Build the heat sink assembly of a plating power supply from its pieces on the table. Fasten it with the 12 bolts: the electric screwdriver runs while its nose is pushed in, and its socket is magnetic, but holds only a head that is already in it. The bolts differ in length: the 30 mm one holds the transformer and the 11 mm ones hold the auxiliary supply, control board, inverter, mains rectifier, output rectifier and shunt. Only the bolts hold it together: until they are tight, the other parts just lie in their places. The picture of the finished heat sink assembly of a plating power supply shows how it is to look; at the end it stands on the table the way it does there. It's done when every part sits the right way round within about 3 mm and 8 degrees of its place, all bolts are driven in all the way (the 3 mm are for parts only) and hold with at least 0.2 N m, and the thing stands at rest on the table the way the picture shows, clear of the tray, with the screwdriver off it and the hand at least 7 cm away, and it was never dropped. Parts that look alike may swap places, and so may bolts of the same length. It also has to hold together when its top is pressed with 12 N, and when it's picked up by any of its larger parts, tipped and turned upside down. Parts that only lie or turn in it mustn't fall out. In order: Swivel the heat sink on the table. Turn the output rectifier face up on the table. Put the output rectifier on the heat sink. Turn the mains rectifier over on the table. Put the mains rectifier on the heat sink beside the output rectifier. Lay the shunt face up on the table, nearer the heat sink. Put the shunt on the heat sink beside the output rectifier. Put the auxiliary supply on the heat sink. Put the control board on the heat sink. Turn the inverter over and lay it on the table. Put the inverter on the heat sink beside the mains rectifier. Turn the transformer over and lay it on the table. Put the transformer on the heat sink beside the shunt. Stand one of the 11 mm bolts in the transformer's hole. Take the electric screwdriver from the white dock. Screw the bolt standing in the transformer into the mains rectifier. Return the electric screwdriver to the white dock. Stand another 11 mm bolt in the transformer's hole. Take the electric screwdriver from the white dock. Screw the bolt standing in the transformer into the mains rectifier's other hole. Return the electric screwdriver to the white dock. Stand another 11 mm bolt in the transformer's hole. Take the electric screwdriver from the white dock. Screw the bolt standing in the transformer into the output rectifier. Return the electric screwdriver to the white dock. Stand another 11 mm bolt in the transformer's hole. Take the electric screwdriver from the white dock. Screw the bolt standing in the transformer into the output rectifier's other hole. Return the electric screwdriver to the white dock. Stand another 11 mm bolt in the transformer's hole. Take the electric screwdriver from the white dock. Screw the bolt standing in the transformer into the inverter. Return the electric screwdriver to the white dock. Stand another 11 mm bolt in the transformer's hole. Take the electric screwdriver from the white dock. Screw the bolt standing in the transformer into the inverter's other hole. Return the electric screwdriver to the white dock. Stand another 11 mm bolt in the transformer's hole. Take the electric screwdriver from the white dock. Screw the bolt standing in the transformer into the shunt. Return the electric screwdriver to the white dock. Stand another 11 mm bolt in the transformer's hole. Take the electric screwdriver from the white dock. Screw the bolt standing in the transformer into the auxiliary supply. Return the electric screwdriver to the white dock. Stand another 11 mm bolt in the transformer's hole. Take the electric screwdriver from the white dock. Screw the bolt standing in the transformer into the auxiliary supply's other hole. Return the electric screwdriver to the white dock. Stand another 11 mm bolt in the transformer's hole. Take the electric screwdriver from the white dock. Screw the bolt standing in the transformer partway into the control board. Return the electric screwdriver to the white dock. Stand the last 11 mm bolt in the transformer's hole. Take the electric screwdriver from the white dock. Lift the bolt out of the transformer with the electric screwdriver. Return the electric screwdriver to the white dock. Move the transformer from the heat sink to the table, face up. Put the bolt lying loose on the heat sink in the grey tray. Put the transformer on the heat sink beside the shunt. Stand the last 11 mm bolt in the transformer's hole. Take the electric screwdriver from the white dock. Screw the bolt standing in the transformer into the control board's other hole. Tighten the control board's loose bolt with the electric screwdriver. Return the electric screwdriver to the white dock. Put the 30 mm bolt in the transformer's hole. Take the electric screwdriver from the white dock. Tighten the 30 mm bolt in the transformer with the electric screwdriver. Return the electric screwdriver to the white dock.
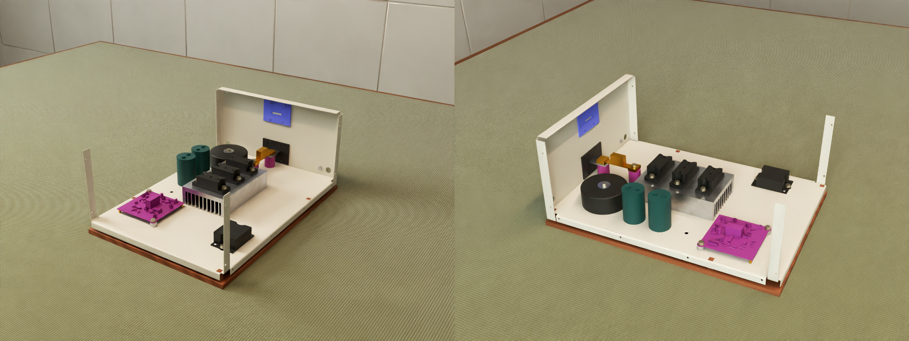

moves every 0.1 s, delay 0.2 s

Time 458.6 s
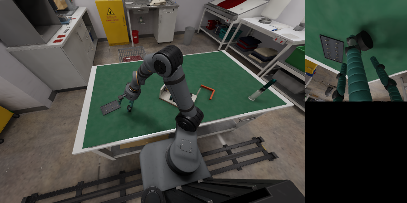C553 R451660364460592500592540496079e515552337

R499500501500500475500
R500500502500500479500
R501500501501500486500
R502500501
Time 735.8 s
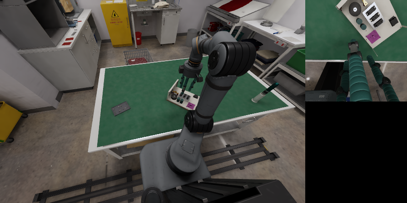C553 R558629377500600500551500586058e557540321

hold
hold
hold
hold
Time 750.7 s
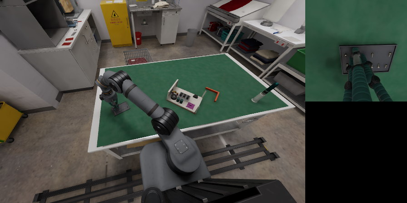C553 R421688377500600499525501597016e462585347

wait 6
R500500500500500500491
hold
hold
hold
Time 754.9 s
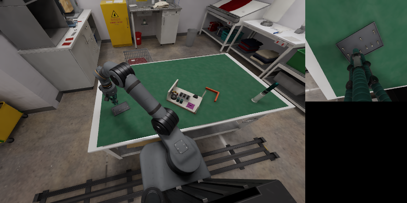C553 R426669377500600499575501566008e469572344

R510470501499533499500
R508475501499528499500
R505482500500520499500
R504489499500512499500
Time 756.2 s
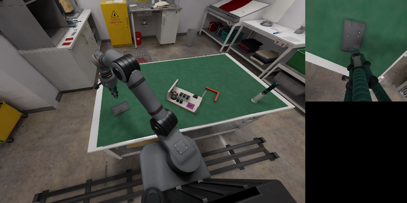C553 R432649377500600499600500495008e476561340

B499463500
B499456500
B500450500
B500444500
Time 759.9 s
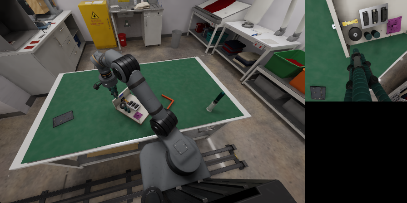C553 R432649377500600499600500495008e476561340

R505500503518500488500
R505499503524500484500
R505498503529500481500
R505498504531500480500
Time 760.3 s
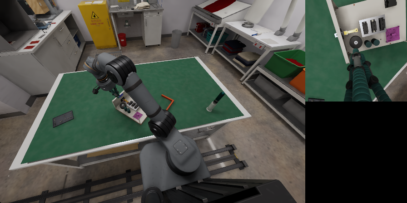C553 R435649378513597520599488494009e472559334

R504498504531500480500
R503502503527500483500
R501508502522499486500
R502516502514500491500
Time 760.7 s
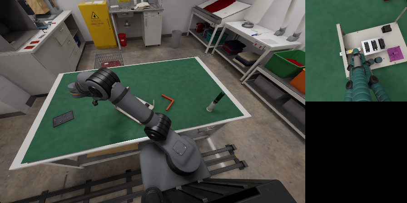C553 R437649380538573558592465483009e458563321

R501523501507500495500
R501528500
R500530500
R500528500
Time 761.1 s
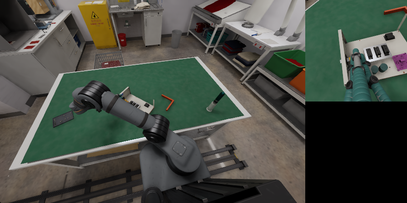C553 R438657381545556569588458476008e447575316

R500526500
R500519499
R500512499
R500506500
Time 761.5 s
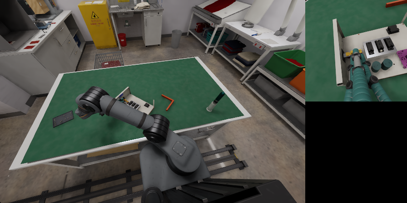C553 R438668381546556569588458476008e443583318

hold
hold
hold
hold
hold
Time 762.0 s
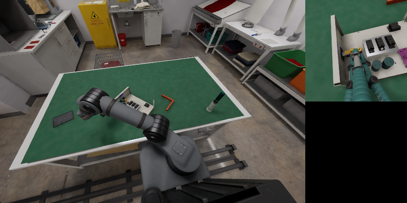C553 R438671381545556569588458477008e442585318

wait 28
R500501500501500500500
R499501499502500499500
R498502499503500498500
R498503499504499498500
R499503498505499497500
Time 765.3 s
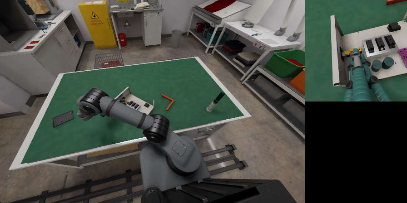C553 R438671381546555570588458476008e442586317

R499503498506500496500
R499504498506500497500
R499504498505500497500
R499503498505500497500
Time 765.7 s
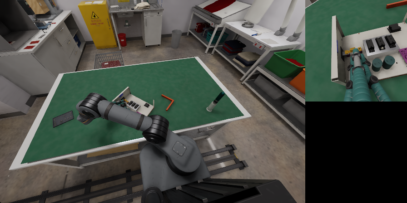C553 R437672380547548574586456473009e438592315

R499503498506499496500
R498504498505499497500
R499504498504500497500
R500503499503500498500
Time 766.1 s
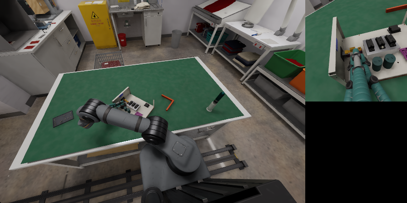C553 R437674379549540577584455470008e436599313

R499503499
R500503500
R500502500
hold
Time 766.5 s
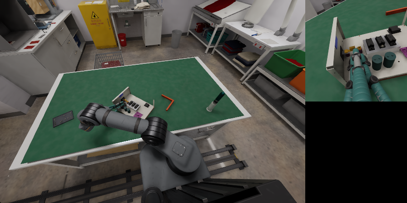C553 R437675378550534579582453468008e434603311

R500501500
hold
R500501500
hold
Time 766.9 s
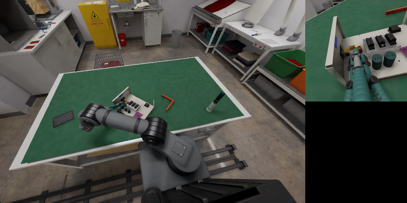C553 R436676378550534579582453468008e434604311

R500501500
hold
R500501500
hold
R500501500
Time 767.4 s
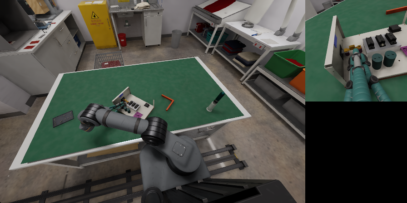C553 R436676378550534579582453468008e434604311

R500501500
hold
hold
hold
hold
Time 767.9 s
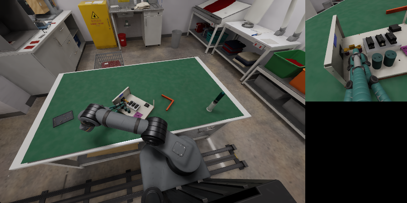C553 R437677378550534579582453468008e434605311

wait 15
R500500500500500500505
hold
hold
hold
hold
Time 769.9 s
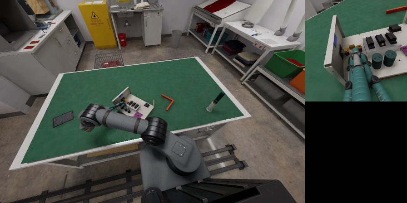C553 R437677378550534579582453468014e434605311

hold
R499499500
R499497499
R499494497500500500506
R498489496
R499483495500500500540
R504476496498500501540
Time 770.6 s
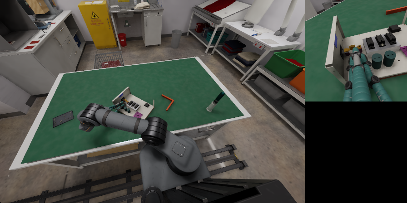C553 R436675378550534579582453468015e434603311

R510469497496500502537
R517463499494501504500
R523460499492501505500
R527458499491501505500
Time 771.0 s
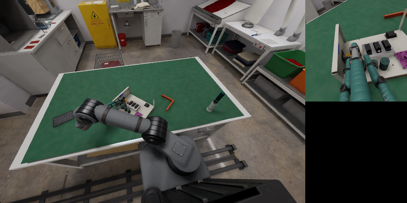C553 R438665376549538579583454470044e437591310

R529457499491501505500
R529457500491501506500
R528458500490501506500
R530461500490502505500
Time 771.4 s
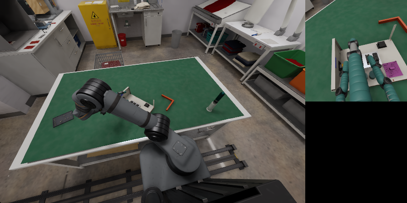C553 R449647376545552573587457476062e454565313

R532464500490502505500
R536473500488501507500
R542482499486501508500
R547491499484501509500
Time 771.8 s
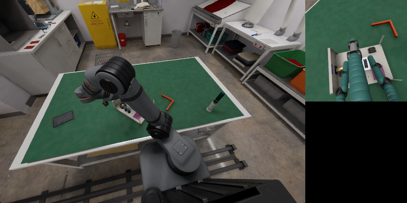C553 R462630375539566564591463482062e479547313

R549498499483501510500
R551500499482501510500
R551500499482501510500
R551501499483500510500
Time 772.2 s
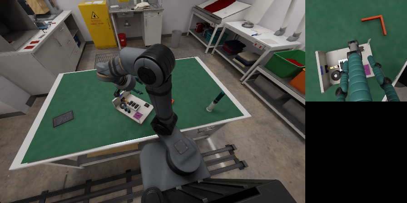C553 R481625375528584546596473490062e507540313

R551501498483500510500
R551501499485501509500
R551501499488501507500
R551501499492500505500
